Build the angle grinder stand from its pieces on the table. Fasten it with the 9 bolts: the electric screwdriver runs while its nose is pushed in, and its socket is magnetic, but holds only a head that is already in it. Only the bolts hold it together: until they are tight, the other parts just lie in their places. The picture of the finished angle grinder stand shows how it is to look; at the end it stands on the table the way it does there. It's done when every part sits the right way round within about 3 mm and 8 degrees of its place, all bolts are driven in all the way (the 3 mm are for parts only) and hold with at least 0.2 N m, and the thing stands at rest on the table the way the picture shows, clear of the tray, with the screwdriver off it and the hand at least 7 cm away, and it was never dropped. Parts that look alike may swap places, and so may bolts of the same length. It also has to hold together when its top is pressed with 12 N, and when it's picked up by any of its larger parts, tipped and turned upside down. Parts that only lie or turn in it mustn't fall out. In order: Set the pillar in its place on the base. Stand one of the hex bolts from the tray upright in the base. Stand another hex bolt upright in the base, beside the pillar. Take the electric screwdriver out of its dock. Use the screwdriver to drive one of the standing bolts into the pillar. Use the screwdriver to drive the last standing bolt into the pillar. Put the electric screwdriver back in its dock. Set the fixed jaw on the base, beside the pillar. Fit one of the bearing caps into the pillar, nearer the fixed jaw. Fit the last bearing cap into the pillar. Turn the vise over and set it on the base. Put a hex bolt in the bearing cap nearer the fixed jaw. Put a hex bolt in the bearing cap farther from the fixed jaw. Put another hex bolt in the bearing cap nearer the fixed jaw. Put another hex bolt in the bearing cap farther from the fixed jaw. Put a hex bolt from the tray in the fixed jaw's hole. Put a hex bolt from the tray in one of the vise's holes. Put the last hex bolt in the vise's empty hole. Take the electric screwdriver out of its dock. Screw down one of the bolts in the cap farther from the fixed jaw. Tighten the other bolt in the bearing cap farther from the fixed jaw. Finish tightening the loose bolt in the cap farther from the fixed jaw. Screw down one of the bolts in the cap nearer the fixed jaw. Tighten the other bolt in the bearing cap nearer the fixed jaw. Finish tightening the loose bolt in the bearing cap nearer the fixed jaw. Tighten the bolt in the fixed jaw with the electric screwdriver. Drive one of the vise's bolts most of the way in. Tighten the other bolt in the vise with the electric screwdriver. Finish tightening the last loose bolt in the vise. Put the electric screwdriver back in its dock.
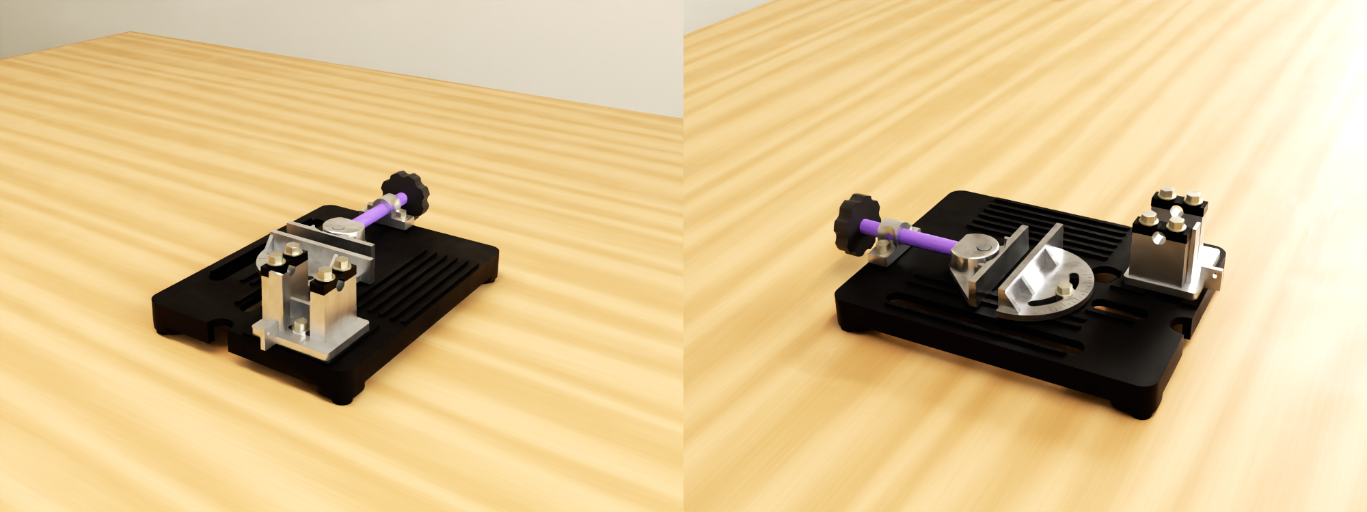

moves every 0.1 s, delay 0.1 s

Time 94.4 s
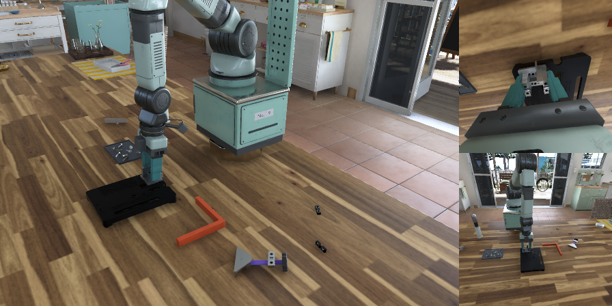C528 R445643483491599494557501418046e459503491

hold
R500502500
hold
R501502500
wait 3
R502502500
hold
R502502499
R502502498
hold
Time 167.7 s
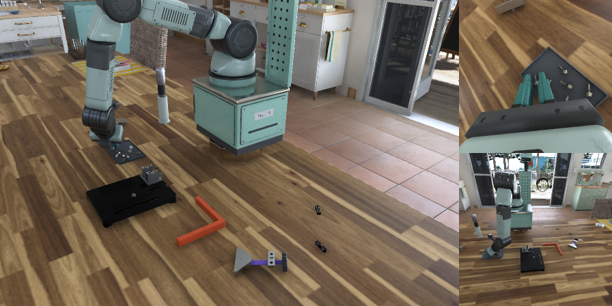C528 R401648540490574566599512502016e431526505

R499502502
R499501501e497501504
R499501501
R500501501
hold
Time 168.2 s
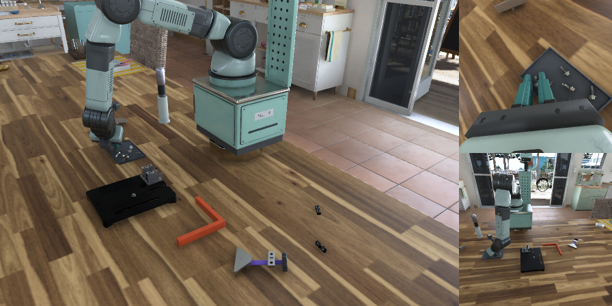C528 R401649541490574566599512502016e430527506

hold
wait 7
R500500500500500500484
hold
hold
hold
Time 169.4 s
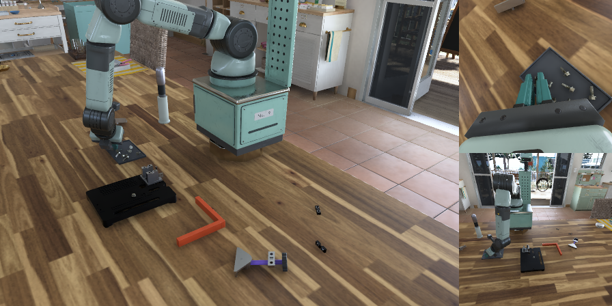C528 R401649541489574566599512502011e430527506

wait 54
R499494501
R499486501
R502477498499501501500
R505471495498502502500
R509471487496505505500
